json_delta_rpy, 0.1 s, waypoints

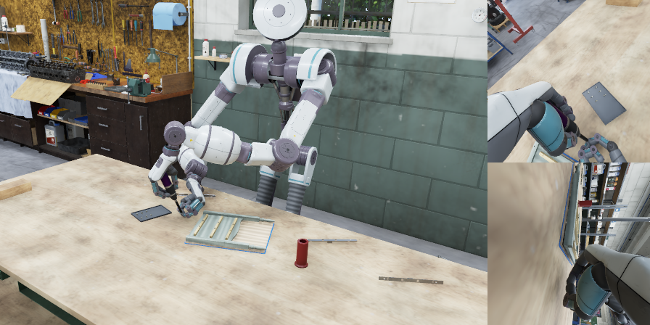R 674 -87 781, 83 -14 -55, 22 97 9, 0, tips 24 49 133, 28 65 135, 9 55 83. L 731 -102 914, -43 7 -90, -84 34 43, 24, tips 20 -31 152, 33 -73 154, 9 -76 154. Base. Camera 1916 1053 1608, -78 -53 -33, -56 82 3

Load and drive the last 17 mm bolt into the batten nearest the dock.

{"right": {"position": {"x": -1.0, "y": 0.5, "z": -1.0}, "rotation": {"roll": -0.1, "pitch": 0.2, "yaw": 0.0}, "thumb": {"thumb_x": 0.1, "thumb_y": 2.9, "thumb_z": -1.2}, "index": {"index_x": 0.2, "index_y": -1.2, "index_z": -0.4}, "middle": {"middle_x": 0.0, "middle_y": 0.0, "middle_z": 0.4}}, "left": {"position": {"x": 2.8, "y": -0.6, "z": 6.3}, "rotation": {"roll": 2.1, "pitch": -0.2, "yaw": 4.0}, "grip": 0.07, "thumb": {"thumb_x": 3.9, "thumb_y": -36.5, "thumb_z": -12.9}, "index": {"index_x": -2.3, "index_y": 12.5, "index_z": -4.4}, "middle": {"middle_x": -1.4, "middle_y": 20.9, "middle_z": -10.2}}, "base": {"forward": -0.3, "left": 0.4, "turn_left": 0.0}}
